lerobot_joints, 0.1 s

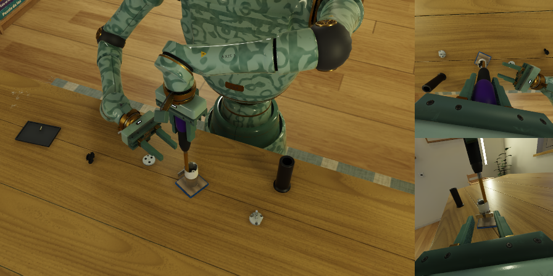R joints 14 41 -30 108 -75 42 -93, 444 -97 79, 34 93 -14, 94 -34 0, 44. L joints 121 7 -105 87 139 -94 88, 481 -20 228, 0 0 -100, -28 -96 0, 35. Torso joints 264. Base. Camera 1075 285 989, -60 -25 -76, -37 93 -1
{"right_j1.pos": 13.8, "right_j2.pos": 41.5, "right_j3.pos": -29.7, "right_j4.pos": 108.5, "right_j5.pos": -74.8, "right_j6.pos": 41.9, "right_j7.pos": -93.2, "right_grip.pos": 40, "left_j1.pos": 120.7, "left_j2.pos": 6.5, "left_j3.pos": -105.1, "left_j4.pos": 87.3, "left_j5.pos": 138.9, "left_j6.pos": -94.5, "left_j7.pos": 88.4, "left_grip.pos": 31, "t1.pos": 263.6, "forward.pos": 0.0, "left.pos": 0.0, "turn_left.pos": 0.0}

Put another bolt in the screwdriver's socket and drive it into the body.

{"right_j1.pos": 13.8, "right_j2.pos": 41.5, "right_j3.pos": -29.7, "right_j4.pos": 108.4, "right_j5.pos": -74.8, "right_j6.pos": 41.9, "right_j7.pos": -93.2, "right_grip.pos": 40, "left_j1.pos": 120.5, "left_j2.pos": 6.8, "left_j3.pos": -105.0, "left_j4.pos": 86.9, "left_j5.pos": 139.2, "left_j6.pos": -94.7, "left_j7.pos": 87.9, "left_grip.pos": 0, "t1.pos": 263.7, "forward.pos": 0.0, "left.pos": 0.0, "turn_left.pos": 0.0}
